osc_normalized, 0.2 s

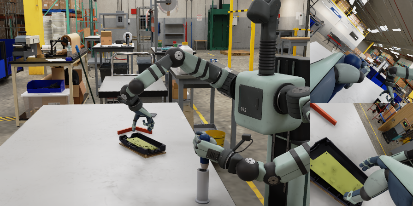R 463 -346 102, 12 -4 -99, -99 -8 -12, 68, tips 13 -1 104, 19 80 105, 6 79 105, -9 34 55. L 475 157 212, -19 -96 19, -97 16 -18, 0, tips 29 -51 88, 17 -30 66, 5 -29 64, -7 -25 61. Base. Camera 1121 1160 589, -42 -88 -22, -90 44 -1

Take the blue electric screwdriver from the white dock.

[-0.005, 0.002, 0.028, 0.000, 0.000, 0.000, -0.68, 0.000, 0.000, 0.000, 0.000, 0.000, 0.000, 0.000, 0.000, 0.000, 0.000, 0.000, 0.000, -0.002, 0.007, 0.178, 0.000, 0.000, 0.000, 1.00, 0.000, 0.000, 0.000, 0.000, 0.000, 0.000, 0.000, 0.000, 0.000, 0.000, 0.000, 0.000, 0.000, 0.000, 0.000]
